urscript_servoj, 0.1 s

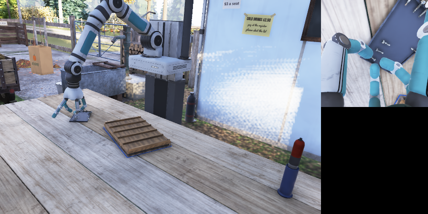R joints 4 50 99 -8 29 -113, 606 -58 800, 3 -7 -100, -43 90 -8, 20, tips 0 -18 133, 109 -35 132, 10 14 133, -10 15 132, -113 -37 129. Torso joints 716. Base. Camera 1206 1059 1293, -72 -60 -34, -65 75 5
servoj([0.0760, 0.8775, 1.7215, -0.1425, 0.5125, -1.9746])
rq_move(223)
set_thumb([0.000, -0.018, 0.133])
set_index([0.109, -0.035, 0.132])
set_middle([0.010, 0.014, 0.133])
set_ring([-0.010, 0.015, 0.132])
set_little([-0.113, -0.037, 0.129])
set_torso([0.716])
set_base([0.000, 0.000, 0.0000])

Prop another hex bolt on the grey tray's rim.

servoj([0.0421, 0.8982, 1.6968, -0.1516, 0.4859, -2.2022])
set_index([0.113, -0.036, 0.129])
set_middle([0.011, 0.014, 0.133])
set_ring([-0.010, 0.014, 0.132])
set_little([-0.112, -0.037, 0.129])
set_base([0.000, 0.000, 0.0001])
